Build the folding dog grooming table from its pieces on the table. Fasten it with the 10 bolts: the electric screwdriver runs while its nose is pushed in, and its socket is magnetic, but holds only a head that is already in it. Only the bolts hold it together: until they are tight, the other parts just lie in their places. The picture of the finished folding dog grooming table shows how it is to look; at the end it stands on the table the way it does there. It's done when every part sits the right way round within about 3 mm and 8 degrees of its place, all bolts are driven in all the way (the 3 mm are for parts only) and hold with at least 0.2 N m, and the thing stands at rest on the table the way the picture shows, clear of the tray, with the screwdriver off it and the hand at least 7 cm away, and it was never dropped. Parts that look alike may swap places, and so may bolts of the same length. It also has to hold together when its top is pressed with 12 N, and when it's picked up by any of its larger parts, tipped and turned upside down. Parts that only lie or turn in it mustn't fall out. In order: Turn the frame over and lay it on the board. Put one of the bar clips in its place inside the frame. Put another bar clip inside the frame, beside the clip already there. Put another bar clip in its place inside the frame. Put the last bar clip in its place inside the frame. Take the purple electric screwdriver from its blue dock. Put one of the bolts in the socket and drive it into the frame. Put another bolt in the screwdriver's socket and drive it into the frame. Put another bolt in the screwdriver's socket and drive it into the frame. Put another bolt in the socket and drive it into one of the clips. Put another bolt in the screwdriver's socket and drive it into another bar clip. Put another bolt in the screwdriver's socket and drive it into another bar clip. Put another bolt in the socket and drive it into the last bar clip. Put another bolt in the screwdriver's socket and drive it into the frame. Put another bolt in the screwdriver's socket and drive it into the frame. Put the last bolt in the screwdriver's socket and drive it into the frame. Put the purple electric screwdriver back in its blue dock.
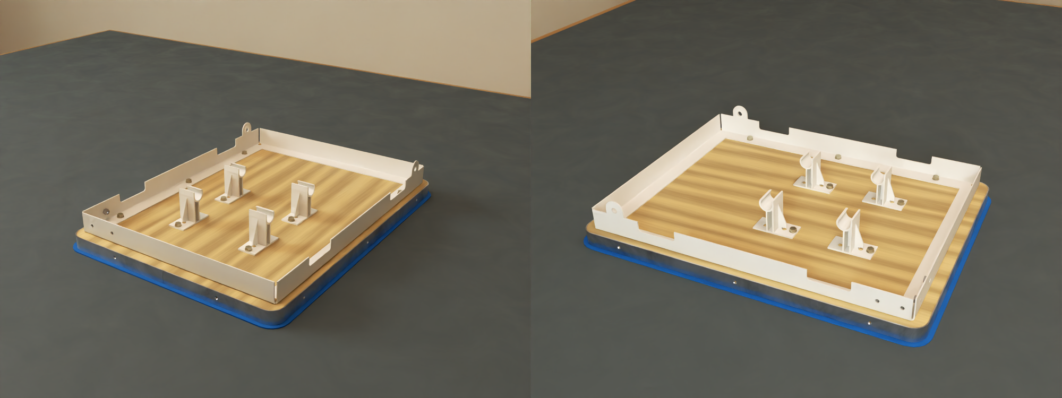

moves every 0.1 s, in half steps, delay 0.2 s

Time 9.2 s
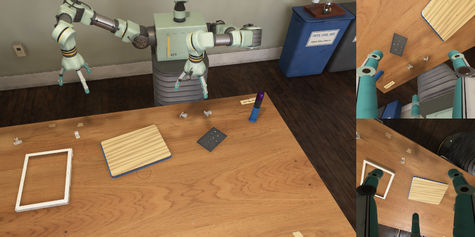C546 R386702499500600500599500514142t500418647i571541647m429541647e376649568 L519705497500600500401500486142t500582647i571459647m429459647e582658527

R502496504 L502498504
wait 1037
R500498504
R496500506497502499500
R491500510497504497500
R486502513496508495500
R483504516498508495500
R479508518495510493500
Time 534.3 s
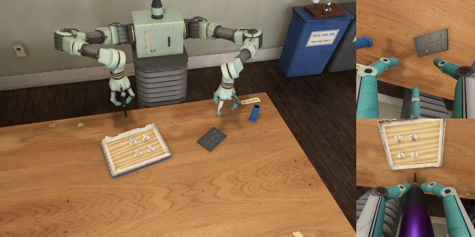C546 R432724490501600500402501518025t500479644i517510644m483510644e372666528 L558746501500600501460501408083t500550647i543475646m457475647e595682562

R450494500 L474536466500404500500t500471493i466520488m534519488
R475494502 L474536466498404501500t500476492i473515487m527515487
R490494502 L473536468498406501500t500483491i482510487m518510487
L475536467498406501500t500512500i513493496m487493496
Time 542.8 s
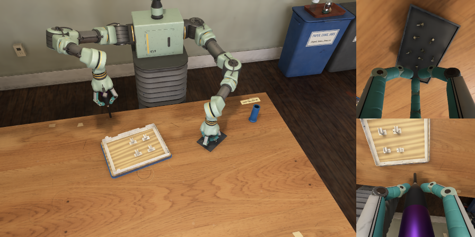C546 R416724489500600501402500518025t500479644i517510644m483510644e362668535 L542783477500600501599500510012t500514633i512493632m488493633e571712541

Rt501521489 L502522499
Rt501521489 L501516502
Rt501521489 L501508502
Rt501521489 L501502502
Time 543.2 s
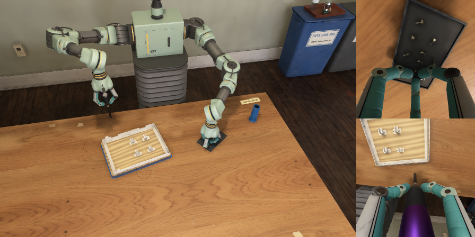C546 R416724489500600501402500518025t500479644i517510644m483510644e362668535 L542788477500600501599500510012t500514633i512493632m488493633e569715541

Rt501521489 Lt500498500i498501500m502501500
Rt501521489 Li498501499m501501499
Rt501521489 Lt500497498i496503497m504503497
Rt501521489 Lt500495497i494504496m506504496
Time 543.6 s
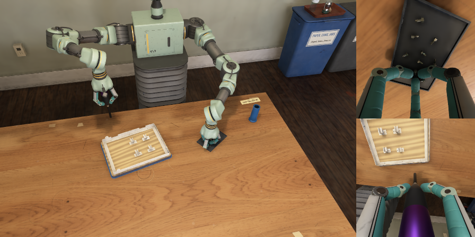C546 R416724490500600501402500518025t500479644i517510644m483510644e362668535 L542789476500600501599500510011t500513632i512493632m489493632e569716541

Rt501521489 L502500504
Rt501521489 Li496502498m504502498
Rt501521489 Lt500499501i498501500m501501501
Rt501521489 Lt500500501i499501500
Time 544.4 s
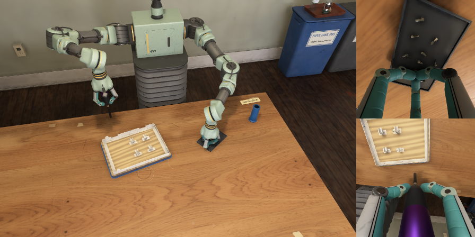C546 R416724489500600501402500518025t500479644i517510644m483510644e362668535 L542789476500600501599500510000t500509631i507496631m493496630e569716541

Rt501521489 L502490504
Rt501521489 L502474504
Rt501521489 L502456504t500498500
Rt501521489 L500448504
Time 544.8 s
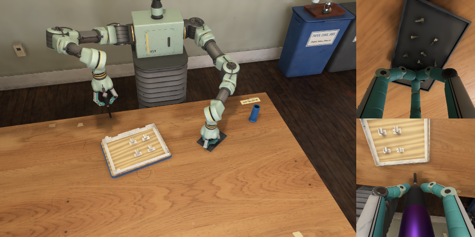C546 R416724489500600501402500518025t500479644i517510644m483510644e362668535 L542789477500600501599500510000t500509631i507496631m493496630e569716541

Rt501521489 L500452504
Rt501521489 L500468504i497502498
Rt501521489 L502484504
Rt501521489
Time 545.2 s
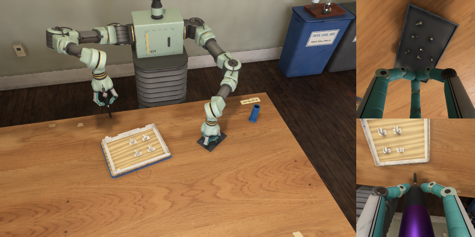C546 R416724489500600501402500518025t500479644i517510644m483510644e362668535 L542782477500600501599500510000t500508631i507496631m493496630e571711541

Rt501521489
Rt501521489i467481474 L501496502
Rt501521489
Rt501521489 Lt500498499
Rt501521489m531485478
Rt501521489
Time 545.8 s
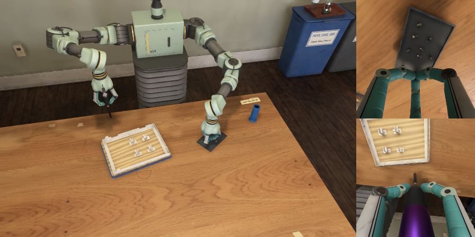C546 R416724489500600501402500518024t500479644i517510644m483510644e362668535 L542780477500600501599500510000t500508631i507496631m493496630e571710541

Rt501521489 L502498504
Rt501521489
Rt501521489
Rt501521489
Rt501521489
Rt501521489
Rt501521489
Rt501521489
Rt501521489
Rt501521489
Rt501521489
Rt501521489
Rt501521489
Rt501521489m530485478
R502492504t501521489 L501490502
R502488504t501521489 L501480502
R502484504t501521489 L501456502
R503482503t501521489 L501436502498502501500
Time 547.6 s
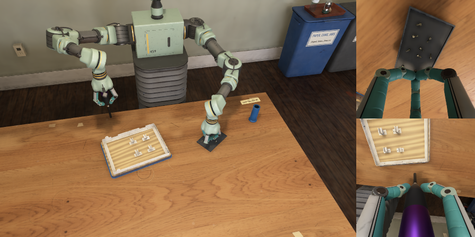C546 R416724489500600501402500518024t500479644i517510644m483510644e362668535 L542780477500600501599500510000t500508631i507496631m493496630e571710541

R512480503499500498500t501521489 L494424507495522509500
R523476503t501521489 L483424512490550517500
R530474504500500496500t501521489 L475438518486572523500
R535474504502500495500t501521489i467481473 L473454518482584528500
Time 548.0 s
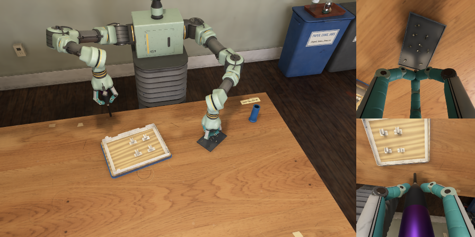C546 R417721489501600501402501518024t500479644i517510644m483510644e362667535 L542770477497600499600503504000t500508631i507496631m493496630e572705541

R544478505503500492500t501521489 L471470519477586528500
R552482503503500492500t501521489 L469478520473586527500
R561484504502500490500t501521489 L468482521467586525500
R563484503502500490500t501521489 L470484522463584525500
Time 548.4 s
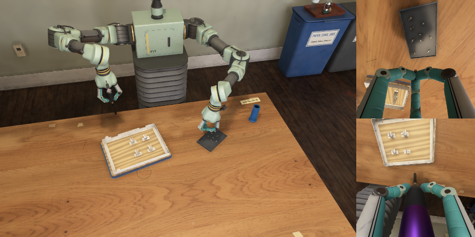C546 R423718490504600502402504518024t500479644i517510644m483510644e365665533 L536762479480598493588515455000t500508631i507496631m493496630e580702546

R563484503502500490500t501521489 L469486520458584523500
R563484503502500490500t501521489 L469488518455582522500
R563486503504500489500t501521489 L469490518452580519500
R563486503504500489500t501521489 L470490517449576518500
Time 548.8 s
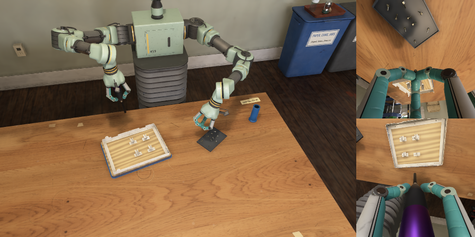C546 R434716490510599503402509518024t500479644i517510644m483510644e370665530 L530759482461591487552510415000t500508631i507496631m493496630e586706551

R562488501504500489500t501521489 L469490518444574516500
R561488504502500490500t501521489 L469488518439572516500m503502499
R559488505502500490500t501521489 L467490519437570515500
R559486505502500490500t501521489 L469490518434566514500
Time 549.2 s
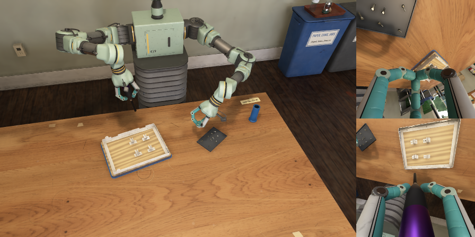C546 R445714490516599506403514518024t500479644i517510644m483510644e376665526 L524758484445581481509483402000t500508631i507496631m493496630e591712557

R561486504502500490500t501521489 L467490519431564513500
R562486506504500489500t501521489 L469490518427560512500
R562486506504500489500t501521489 L469490518424558511500
R560488507504500489500t501521489 L469492518422554510500
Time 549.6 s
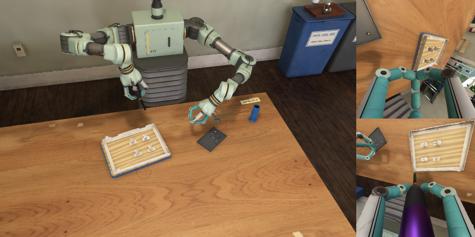C546 R456713491521597508404519519024t500479644i517510644m483510644e382665522 L518756487431568476475446420000t500508631i507496631m494496631e594719562

R562488506502500490500t501521489 L467492519418550508500
R561488504502500490500t501521489 L467492519417546506500
R563486503502500490500t501521489 L467492519415542507500
R561486504502502490500t501521489 L467492519414538507500
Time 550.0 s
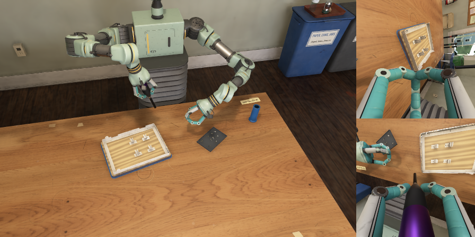C546 R467711491527596510405524519024t500479644i517510644m483510644e388666519 L512755490419552472459416464000t500508631i507496631m494496631e594728567

R556486504502502490500t501521489 L466492517411534506500
R548488505502500490500t501521489 L466492517408530505500
R541490504503500492500t501521489 L466492517408526503500
R537490505501500493500t501521489 L466494517409522503500
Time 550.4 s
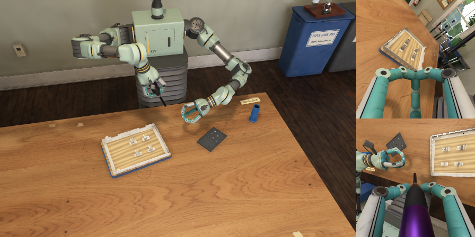C546 R477710492532594512407529520024t500479644i517510644m483510644e395667516 L506753492411534469459411520000t500508631i507496631m494496631e593738571

R532490503t501521489 L470492516417516504500
R524492505500500496500t501521489i468480473 L472492515427512504500
R514494502t501521489 L479494511444506503500
R511494504501500497500t501521489m530485479 L484496509461504502500
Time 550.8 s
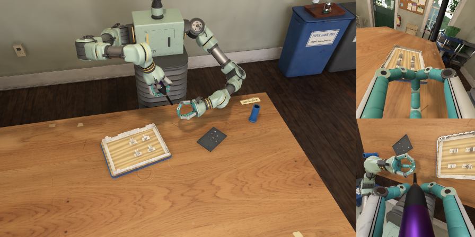C546 R484709492535593513408532521024t500479644i517510644m483510644e400667515 L501752495407516467466434567000t500508631i507496631m494496631e588750576

Rt501521489
R503496503t501521489 L495496504492500501500
Rt501521489 L499498503
Rt501521489
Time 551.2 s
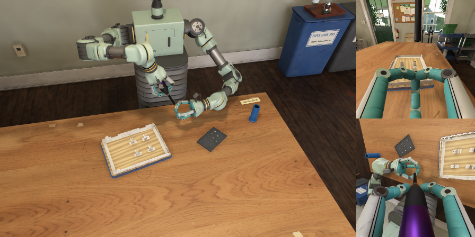C546 R486708492537592513408533521024t500479644i517510644m483510644e402668514 L498751496406507467468450580000t500508631i507496631m494496631e584756578

Rt501521489
Rt501521489
Rt501521489
Rt501521489
Rt501521489
Rt501521489
Rt501521489
Rt501521489
Rt501521489
Rt501521489
Rt501521489
Rt501521489
Rt501521489
Rt501521489
Rt501521489
Rt501521489
Rt501521489
Rt501521488
Rt501521488
Rt501521489
Rt501521489
Rt501521489
Rt501521488m529486479
Rt501521488
Rt501521489
Rt501521489
Rt501521489
Rt501521489
Rt501521489
Rt501521489
Rt501521489i468479473
Rt501521489
Rt501521489
Rt501521489
Rt501521489m529486480
Rt501521489
Rt501521488
Rt501521488
Rt501521489
Rt501521489
Rt501521489
Rt501521489
Rt501521489
Rt501521489
Rt501522489
Rt501522489
Rt501522488
Rt501522488
Rt501522488
Rt501522488
Rt501522488
Rt501522488
Rt501522488
Rt501522488
Rt501522488
Rt501522488
Rt501522488
Rt501522488i467480472
Rt501522488
Rt501522488
R508494508497500508500t501522488
R523494514492500521500t501522488
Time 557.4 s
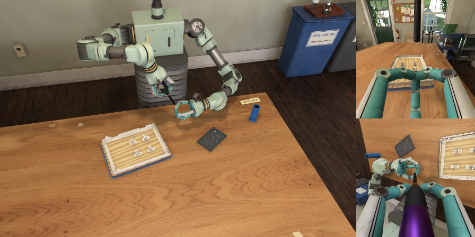C546 R486708492537592513408534521024t500479645i517510644m483510644e402668514 L498751496406507467468450580000t500508631i507496631m494496631e583757578

R552496523486498543500t501522488
R577502532480498563500t501522488
R577508532480498563500t501522488m528486480
R554518522484498544500t501522487
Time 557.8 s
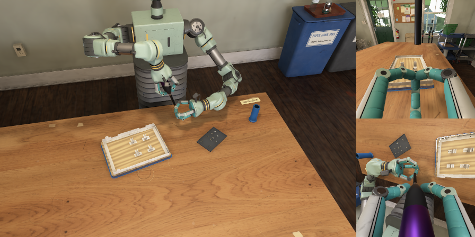C546 R491709494522597509404520519024t500479645i517510644m483510644e410663515 L498751495406507467468450580000t500508631i507496631m494496631e583757578

R520520511t501522487
Rt501522488 L494496501499500498500
Rt501522488
Rt501522488
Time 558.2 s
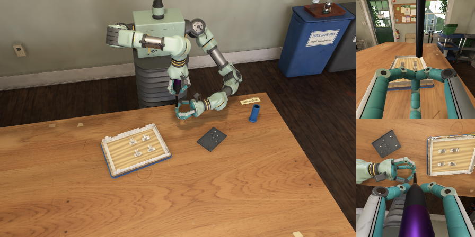C546 R500712497497600501401497517024t500479644i517510644m483510644e433655519 L499751496406507467468450580000t500508631i507496631m494496631e584757578

Rt501522488
Rt501522488 L502498504
Rt501522488
Rt501522488
